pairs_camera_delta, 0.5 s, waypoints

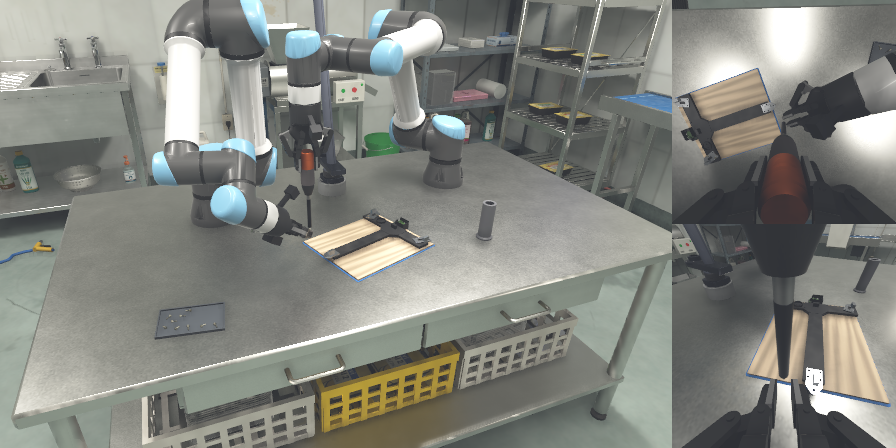R -87 19 1233, 52 22 83, 77 30 -56, 15. L -71 -154 1161, 1 88 48, -94 17 -29, 35. Camera 700, 0 -88 -48

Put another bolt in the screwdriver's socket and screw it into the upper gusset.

R: position x=+0 y=+0 z=+1 rotation rx=-0.4 ry=-0.3 rz=-0.6 | L: position x=+1 y=-14 z=-7 grip=-35
